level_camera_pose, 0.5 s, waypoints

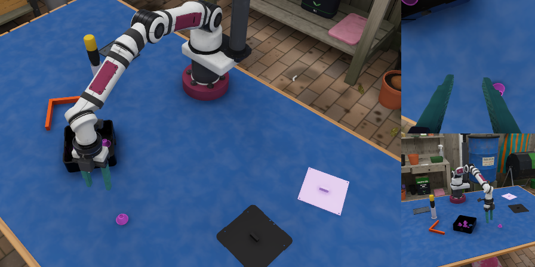R -281 882 561, -3 99 -10, 98 1 -19, 44. Camera 961, 0 77 64, 100 0 0
R430721390497599490598501481044

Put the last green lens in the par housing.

R445729372499598483600500495046
